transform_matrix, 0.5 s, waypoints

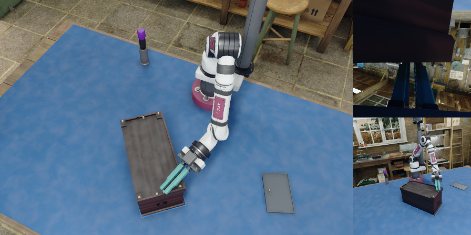R 527 40 165, 90 -34 -28, 35 94 -2, 6. Camera 835 221 1068, -51 -24 -82, -42 91 0
matrix: -0.274 0.346 0.898 0.527 0.078 0.938 -0.337 0.040 -0.959 -0.022 -0.284 0.165; gripper: 0.006

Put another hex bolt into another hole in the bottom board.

matrix: -0.275 0.345 0.898 0.527 0.079 0.938 -0.336 0.040 -0.958 -0.021 -0.285 0.165; gripper: 0.021
